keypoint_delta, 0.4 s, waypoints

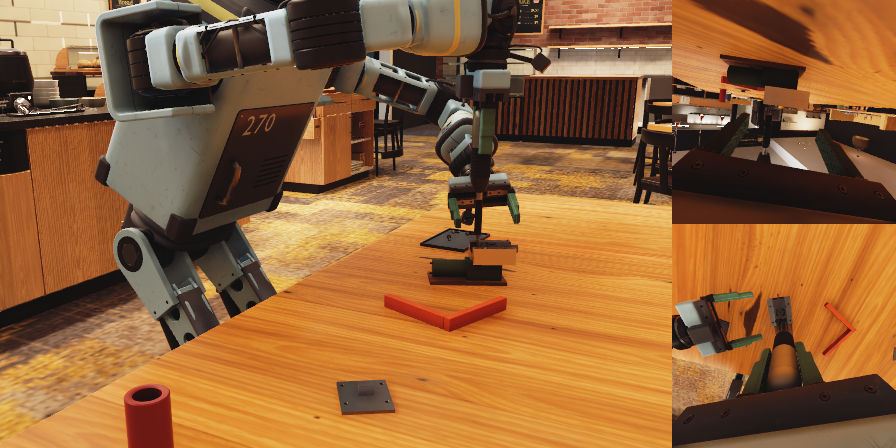R 239 135 1090, -1 100 -1, 5 -1 -100, 32. L 268 273 1157, -5 31 -95, 99 -9 -8, 92. Base. Camera 369, 0 24 97, 100 1 0

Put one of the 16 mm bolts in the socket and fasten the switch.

R500499500501499468498499533 L500502496472589534528426472
